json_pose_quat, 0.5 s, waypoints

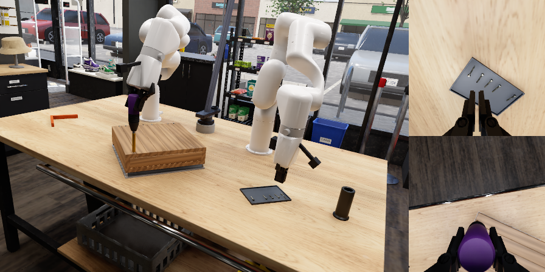R 609 70 271, 41 -6 -91, -17 -98 -2, 37. L 412 532 85, -3 -4 -100, 99 -11 -2, 5. Camera 1324 738 522, -82 -46 -34, -51 85 9
{"right": {"position": [0.609, 0.070, 0.271], "rotation": [0.010, 0.973, -0.087, 0.211], "gripper": 0.037}, "left": {"position": [0.412, 0.532, 0.085], "rotation": [0.006, 0.743, 0.669, -0.023], "gripper": 0.005}}

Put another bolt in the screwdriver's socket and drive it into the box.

{"right": {"position": [0.609, 0.071, 0.263], "rotation": [0.011, 0.973, -0.088, 0.211], "gripper": 0.001}, "left": {"position": [0.413, 0.528, 0.086], "rotation": [0.015, 0.876, 0.481, -0.032], "gripper": 0.007}}
